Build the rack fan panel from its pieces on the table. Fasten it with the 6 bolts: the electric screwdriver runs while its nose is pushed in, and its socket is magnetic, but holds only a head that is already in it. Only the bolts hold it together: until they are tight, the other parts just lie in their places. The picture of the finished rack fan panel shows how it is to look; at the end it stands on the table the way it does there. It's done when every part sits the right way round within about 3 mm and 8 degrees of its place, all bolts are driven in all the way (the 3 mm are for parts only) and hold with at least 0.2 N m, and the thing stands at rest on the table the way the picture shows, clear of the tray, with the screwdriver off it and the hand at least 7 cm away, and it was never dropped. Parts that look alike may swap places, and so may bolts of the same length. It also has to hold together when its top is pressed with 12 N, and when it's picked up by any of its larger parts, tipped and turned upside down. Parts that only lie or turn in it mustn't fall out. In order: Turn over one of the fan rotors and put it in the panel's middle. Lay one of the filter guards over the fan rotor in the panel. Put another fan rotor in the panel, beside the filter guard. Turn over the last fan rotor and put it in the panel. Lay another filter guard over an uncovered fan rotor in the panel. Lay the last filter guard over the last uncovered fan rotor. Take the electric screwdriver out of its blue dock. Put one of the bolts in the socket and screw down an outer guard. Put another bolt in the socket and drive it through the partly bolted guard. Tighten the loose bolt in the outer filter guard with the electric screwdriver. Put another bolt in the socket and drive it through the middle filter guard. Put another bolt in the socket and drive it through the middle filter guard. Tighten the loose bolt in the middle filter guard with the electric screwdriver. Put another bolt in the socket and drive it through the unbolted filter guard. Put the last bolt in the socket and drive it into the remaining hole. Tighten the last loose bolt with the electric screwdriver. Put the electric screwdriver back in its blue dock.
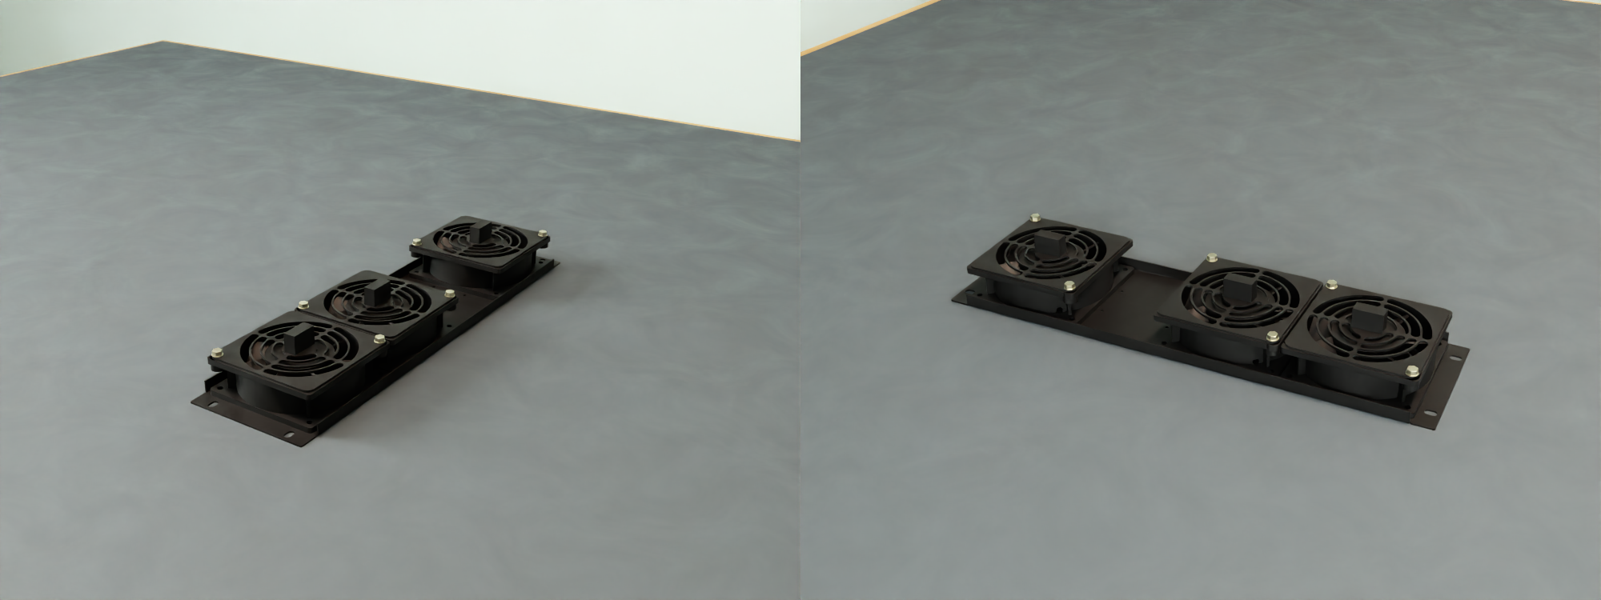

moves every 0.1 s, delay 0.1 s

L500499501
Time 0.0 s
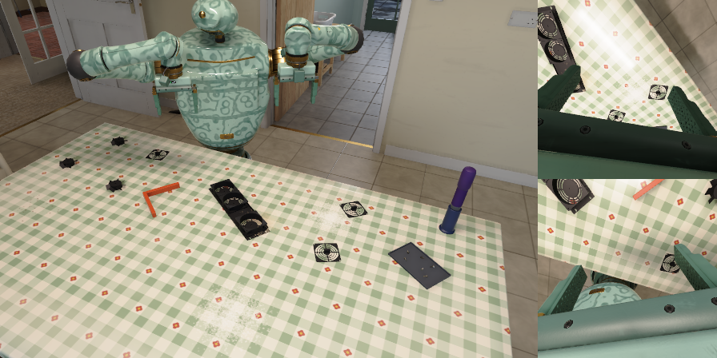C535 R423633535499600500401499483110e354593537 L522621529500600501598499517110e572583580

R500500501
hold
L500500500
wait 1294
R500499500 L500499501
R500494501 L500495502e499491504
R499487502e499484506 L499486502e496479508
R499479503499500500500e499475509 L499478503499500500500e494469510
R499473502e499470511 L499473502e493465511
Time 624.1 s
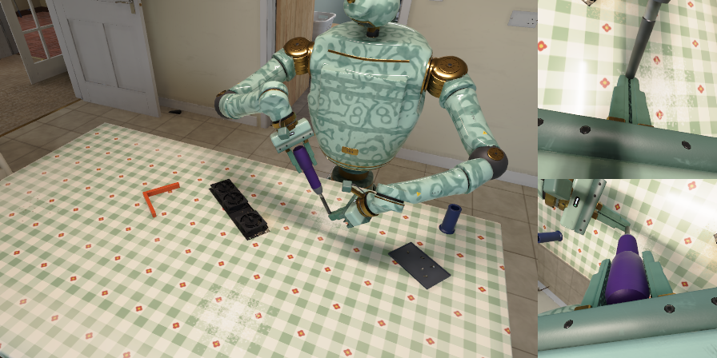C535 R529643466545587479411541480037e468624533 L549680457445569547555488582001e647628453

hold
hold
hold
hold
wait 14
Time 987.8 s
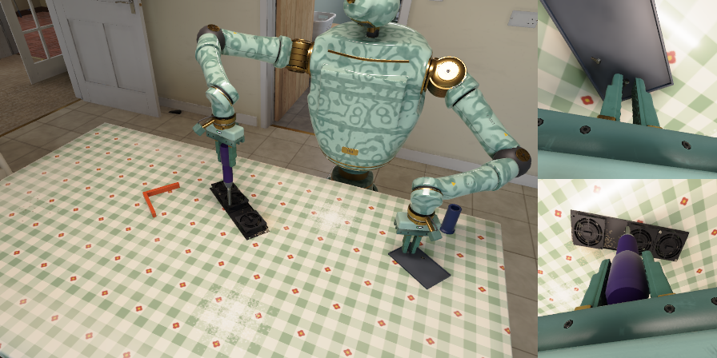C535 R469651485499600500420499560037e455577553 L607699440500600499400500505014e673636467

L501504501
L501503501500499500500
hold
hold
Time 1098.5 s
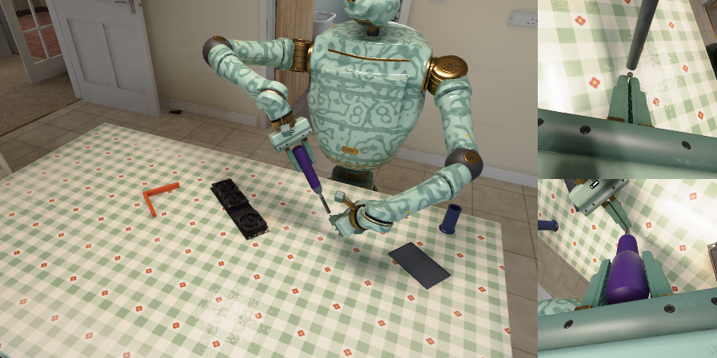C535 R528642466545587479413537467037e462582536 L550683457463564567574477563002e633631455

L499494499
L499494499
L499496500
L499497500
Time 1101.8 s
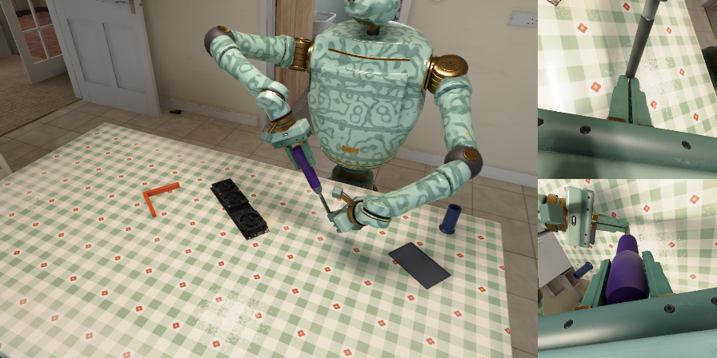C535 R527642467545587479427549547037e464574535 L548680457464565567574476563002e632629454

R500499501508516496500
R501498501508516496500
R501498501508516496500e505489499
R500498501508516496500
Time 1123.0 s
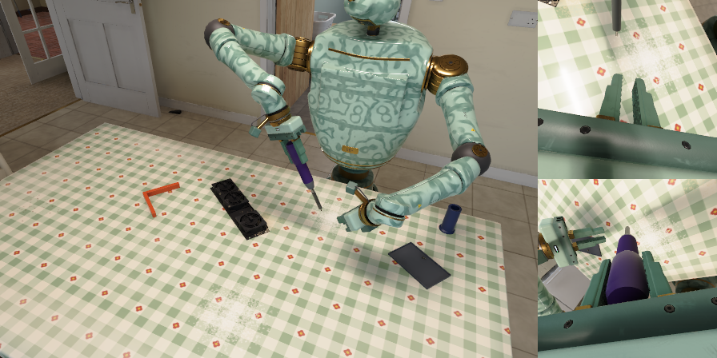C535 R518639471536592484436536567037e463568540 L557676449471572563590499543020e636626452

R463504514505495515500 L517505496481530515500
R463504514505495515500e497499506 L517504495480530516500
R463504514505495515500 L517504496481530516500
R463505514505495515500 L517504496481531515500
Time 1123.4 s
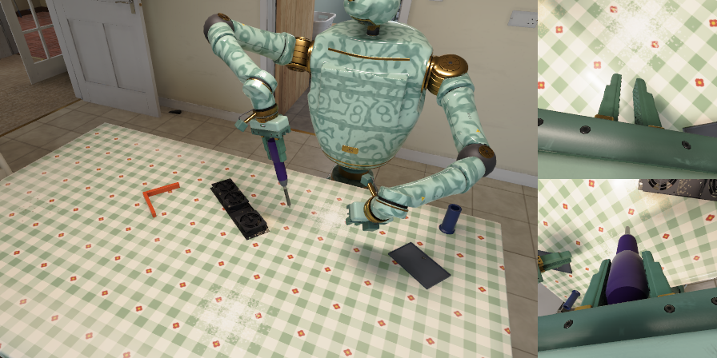C535 R503641476518598493426518565037e462567542 L564678448477582553597526502017e642627454

R468508512505495513500 L517505496482533514500
R475511509504496510500e497507500 L517504495484534513500
R486515506502498506500e495515499 L517504495485534511500e511508503
R495515503 L516503496486535510500
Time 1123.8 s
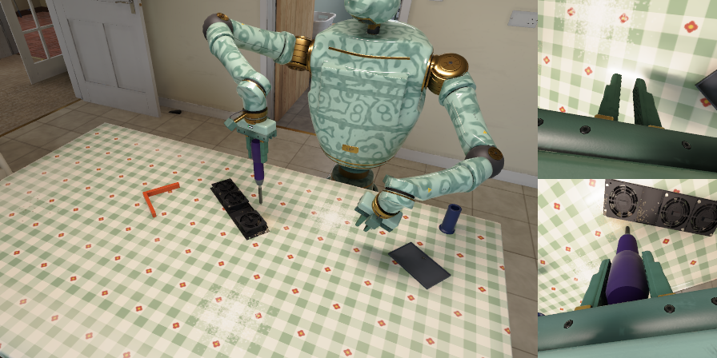C535 R490646481500600499420500560037e461569543 L572680446483591539572538442017e648630455

R500512501 L517504496487536509500
R500505500 L517503495488536509500
R501502501 L517504496488537508500
L517503496488537507500
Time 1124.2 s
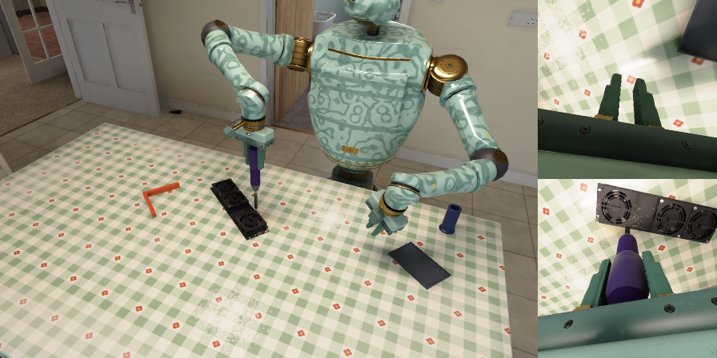C535 R490650481500600499420500560037e461572542 L579681444489595530532532411017e652632457

R500498501500500501500 L516503496488537507500
R500498501 L517503496489538507500
L517503497491538506500e510508508
L517503497492538504500
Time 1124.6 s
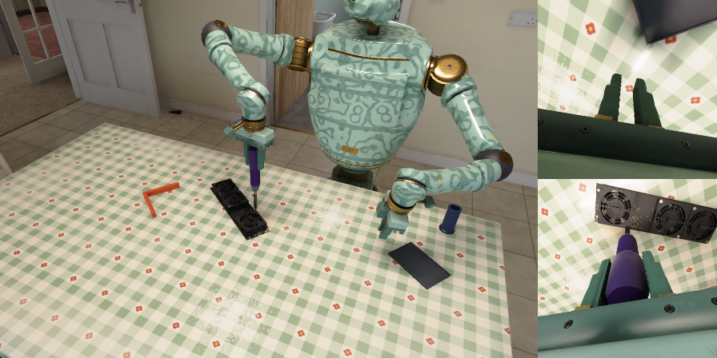C535 R490650481499600499420500560037e461571542 L587683442492598518468515407017e658635460

L517503496493539503500
L516503496494539503500
L516503496493539503500
L517503496493539502500e510507509
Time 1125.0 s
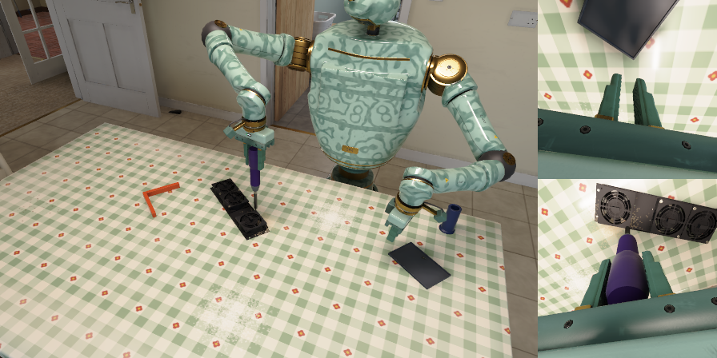C535 R490650481499600499420500560037e461571542 L594685440496599512425505434017e662637463

L517503497494539502500
L516503497495539502500
L517503497496539502500
L516503497496538501500
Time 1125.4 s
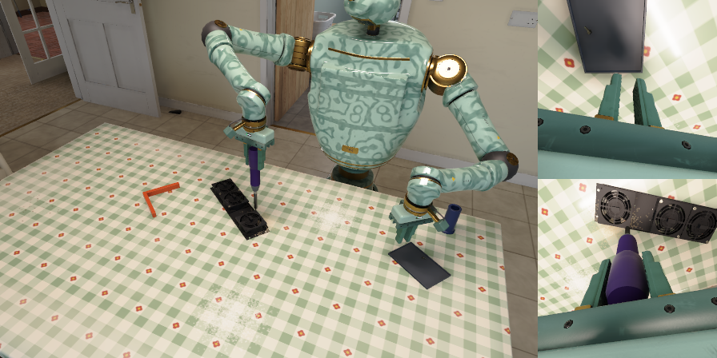C535 R490650481499600499420500560037e461571542 L601686438498600506401498487017e667639467

L510501498498525501500
L504500499499509500500
hold
hold
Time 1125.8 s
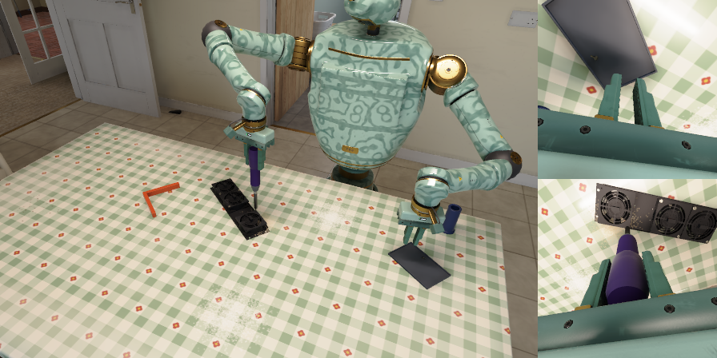C535 R490650481499600499420500560037e461571542 L605687437498600504402498517017e669639468

L500499501
hold
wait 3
L505501500500512500500
R500498500 L512502498499528500500e507504507
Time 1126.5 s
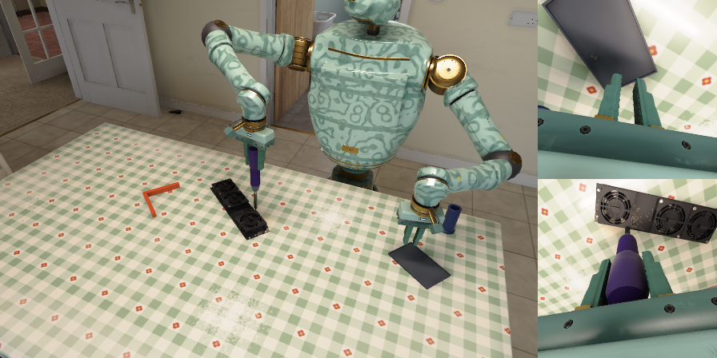C535 R490650481499600499420500560037e461571542 L606687437499600504403498524017e669639468

L517503497498537501500
L517502497498539501500
L516502497498536500500
L514502497498532500500
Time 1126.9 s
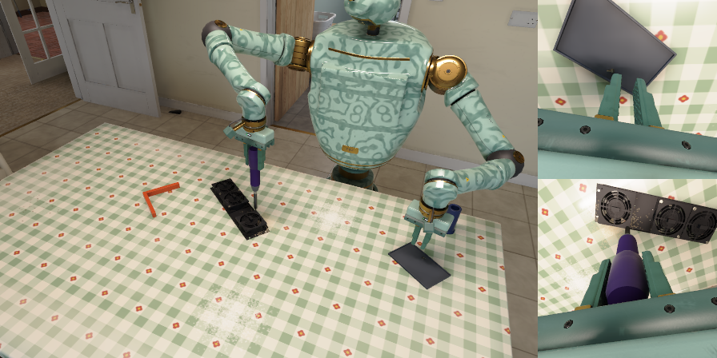C535 R490650481499600499420500560037e461571542 L612688435499600502430498571017e674640472

L511503498498527500500
L509504498499521500500e504505507
L506511499499514500500
L503519500499507500500
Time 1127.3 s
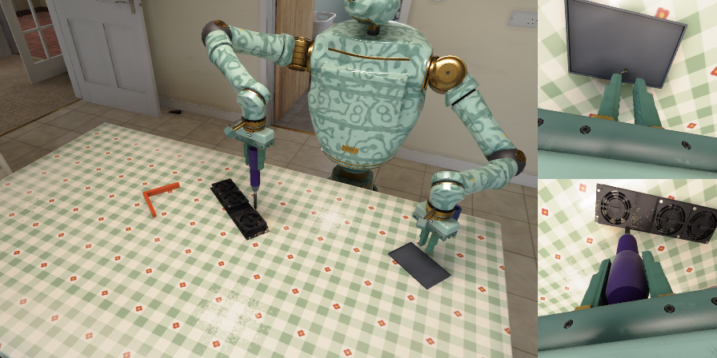C535 R490650481499600499420500560037e461571542 L616693434499600500458500591017e676642475

L501519500500503500500
L500513500
L500507500
hold
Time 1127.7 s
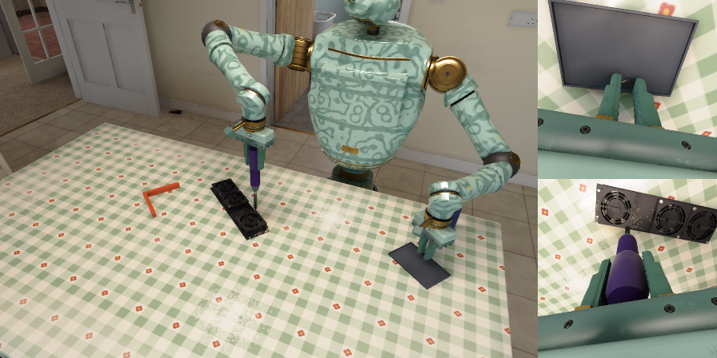C535 R490650481499600499420500560037e461571542 L616698433499600501459499591017e674645476

hold
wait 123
L500500501500500500503
R500499501 L500500501500501500500
R500500501 L500500501500502500500
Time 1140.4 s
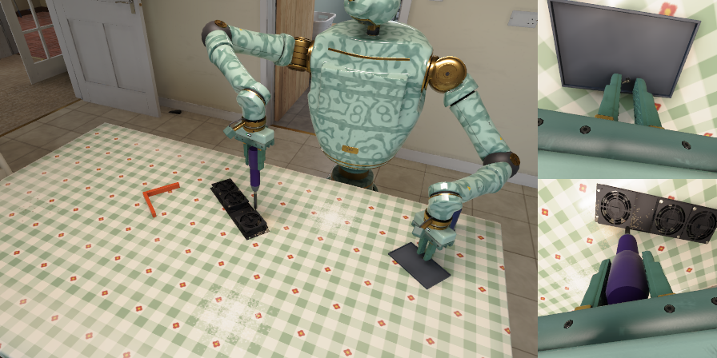C535 R490650481499600499420500560037e461571542 L616698434499600500460499592020e674645477

R499500501 L500501501500505500496
L501502500500509500500
R500499500 L501502500500510500500
R501500500 L501501500499509500500
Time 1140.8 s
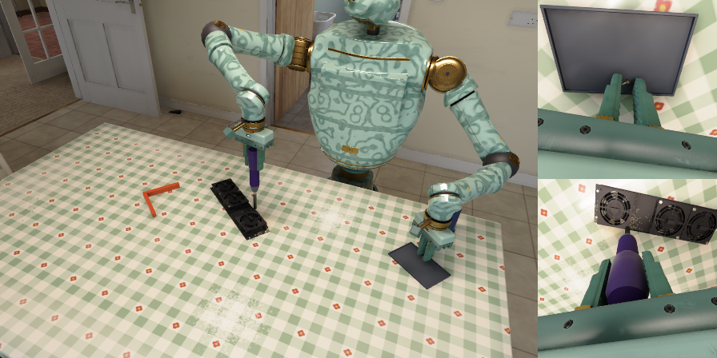C535 R490651481499600499420500560037e461572542 L616699434499600501470499595016e674645477

R501500500 L501502500499506500500
R501500501 L501503501500503500500
L500503501
L500503501
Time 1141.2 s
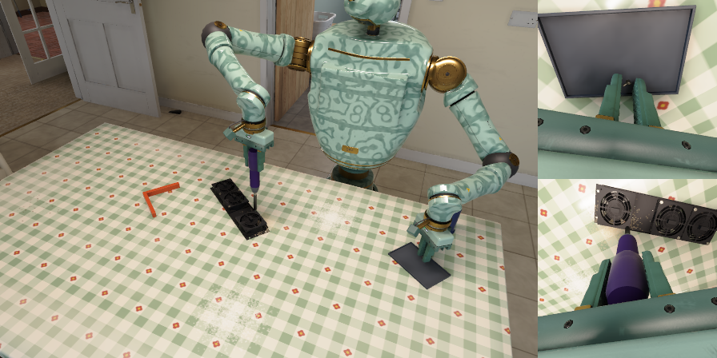C535 R490652481499600499420500560037e461572542 L616700434500600500476500597016e674645477

L500502500
hold
R500499500
hold
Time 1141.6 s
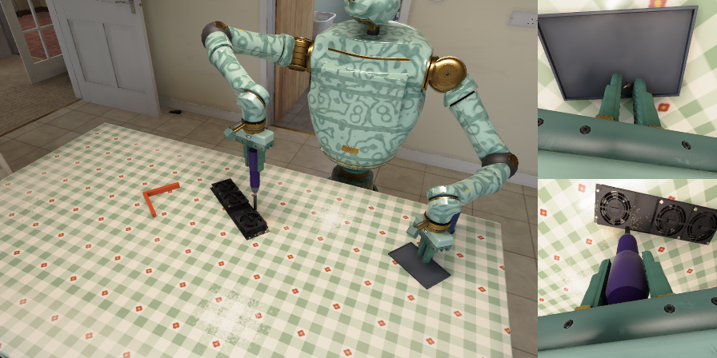C535 R490652481499600499420500560037e461572542 L616701433500600500476500597016e674646477

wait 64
R501498501
hold
R501499501
hold
R501499501
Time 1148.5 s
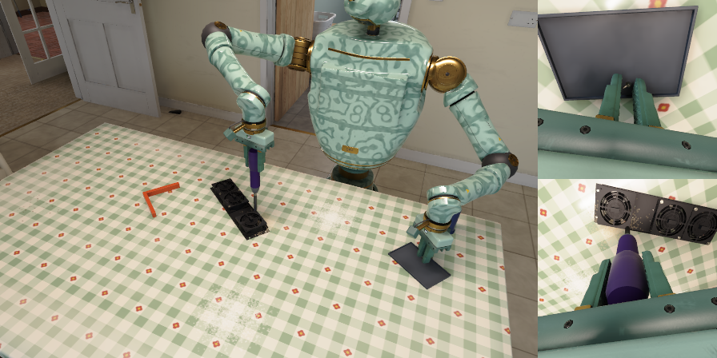C535 R490652481499600499420500560037e461572542 L616701433500600500476500597016e674646477

R502499501
R500499501
R498499500
R499499500
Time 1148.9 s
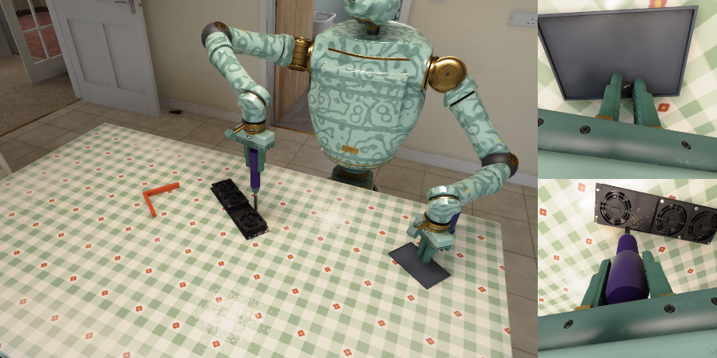C535 R490652481499600499420500560037e461573542 L616701433500600500476500597016e674646477

R502498499
R502498501
R500498502
R499499501
